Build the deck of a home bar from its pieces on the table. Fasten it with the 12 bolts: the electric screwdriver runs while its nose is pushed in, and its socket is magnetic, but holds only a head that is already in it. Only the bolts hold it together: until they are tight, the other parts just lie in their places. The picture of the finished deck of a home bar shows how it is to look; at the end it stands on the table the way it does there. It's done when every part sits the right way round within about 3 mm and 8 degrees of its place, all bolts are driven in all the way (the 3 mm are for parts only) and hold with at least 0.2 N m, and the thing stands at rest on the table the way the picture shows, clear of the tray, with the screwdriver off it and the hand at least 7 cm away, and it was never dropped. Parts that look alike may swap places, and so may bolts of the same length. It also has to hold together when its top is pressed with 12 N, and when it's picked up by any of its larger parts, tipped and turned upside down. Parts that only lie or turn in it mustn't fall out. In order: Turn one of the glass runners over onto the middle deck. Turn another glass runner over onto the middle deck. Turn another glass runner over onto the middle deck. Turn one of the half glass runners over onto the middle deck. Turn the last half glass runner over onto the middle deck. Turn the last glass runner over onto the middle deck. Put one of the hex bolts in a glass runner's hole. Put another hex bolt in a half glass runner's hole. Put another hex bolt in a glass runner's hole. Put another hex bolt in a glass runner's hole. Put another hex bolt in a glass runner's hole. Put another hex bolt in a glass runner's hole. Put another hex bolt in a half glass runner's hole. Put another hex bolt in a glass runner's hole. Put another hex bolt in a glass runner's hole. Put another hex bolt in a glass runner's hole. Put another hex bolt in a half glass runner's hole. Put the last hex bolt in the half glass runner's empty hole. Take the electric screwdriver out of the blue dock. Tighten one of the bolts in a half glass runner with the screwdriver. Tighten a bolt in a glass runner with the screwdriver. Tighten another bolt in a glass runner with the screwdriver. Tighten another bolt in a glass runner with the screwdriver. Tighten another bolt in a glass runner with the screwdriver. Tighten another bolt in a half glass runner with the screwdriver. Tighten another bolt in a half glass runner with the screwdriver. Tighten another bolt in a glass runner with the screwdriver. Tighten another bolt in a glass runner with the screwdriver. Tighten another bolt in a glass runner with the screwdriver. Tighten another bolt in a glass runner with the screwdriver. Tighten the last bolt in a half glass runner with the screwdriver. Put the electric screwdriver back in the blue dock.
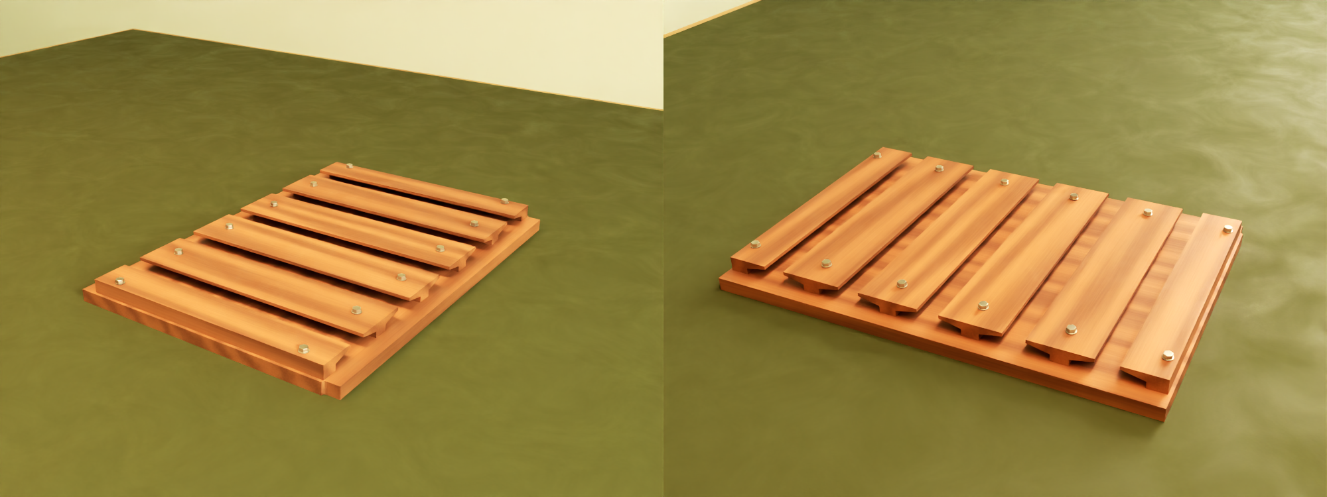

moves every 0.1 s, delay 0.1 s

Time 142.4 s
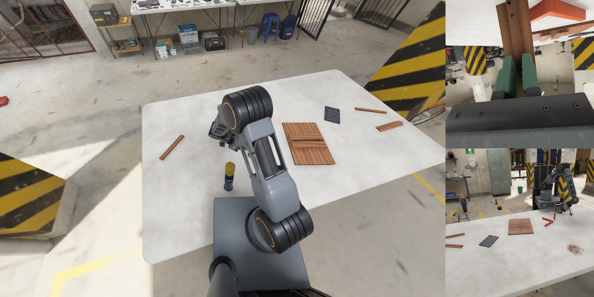C557 R534664354582557494507501600011e514565313

R500502500
R500502500
R501502500
R501502500
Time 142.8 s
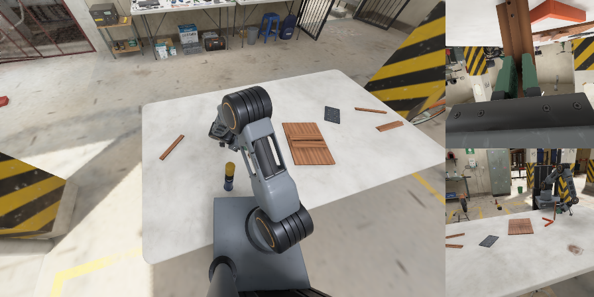C557 R534665354582557494507501600011e514566314

R500502500
R499502500
R500500500
hold
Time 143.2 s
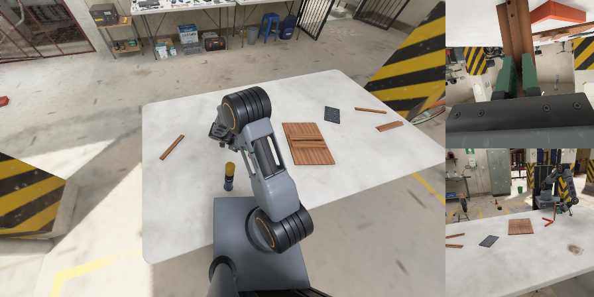C557 R534665354582557494507500600011e513567314

hold
hold
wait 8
R500500500500500500540
R500500500500500500540
